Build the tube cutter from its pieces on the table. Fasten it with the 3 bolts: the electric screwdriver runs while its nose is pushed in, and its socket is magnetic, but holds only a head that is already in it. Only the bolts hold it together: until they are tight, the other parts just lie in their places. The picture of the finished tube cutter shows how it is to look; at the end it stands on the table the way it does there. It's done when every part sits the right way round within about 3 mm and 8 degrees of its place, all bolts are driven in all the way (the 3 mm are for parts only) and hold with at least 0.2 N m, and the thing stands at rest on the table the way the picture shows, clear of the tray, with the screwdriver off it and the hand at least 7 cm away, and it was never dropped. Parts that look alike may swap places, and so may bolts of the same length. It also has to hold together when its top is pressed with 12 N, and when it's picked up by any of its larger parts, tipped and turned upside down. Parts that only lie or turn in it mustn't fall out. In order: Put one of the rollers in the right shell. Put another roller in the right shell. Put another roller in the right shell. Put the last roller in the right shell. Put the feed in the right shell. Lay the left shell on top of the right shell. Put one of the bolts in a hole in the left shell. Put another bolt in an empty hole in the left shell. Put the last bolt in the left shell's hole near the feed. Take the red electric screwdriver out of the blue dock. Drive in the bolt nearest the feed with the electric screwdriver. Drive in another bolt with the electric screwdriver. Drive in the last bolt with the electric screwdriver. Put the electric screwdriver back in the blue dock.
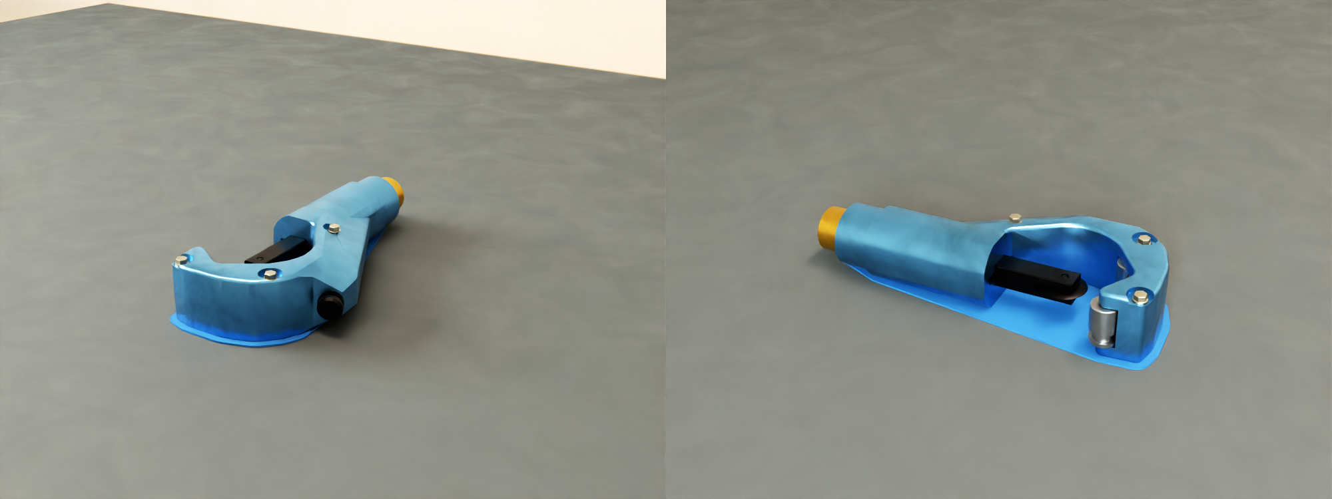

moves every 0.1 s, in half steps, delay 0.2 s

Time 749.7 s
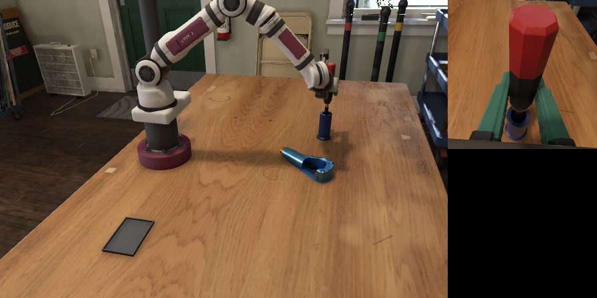C530 R583613523540550577589500454028

R500532500
R499524498
R499516498
R500508500
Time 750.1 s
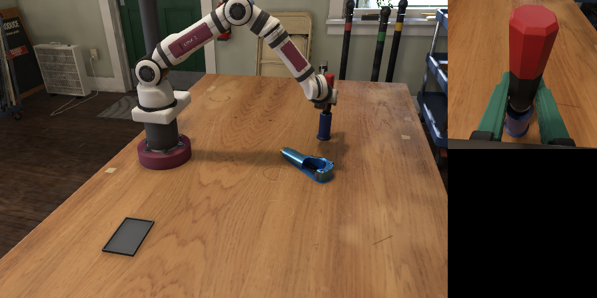C530 R583622523540550577589500454028

R500504500
hold
hold
hold
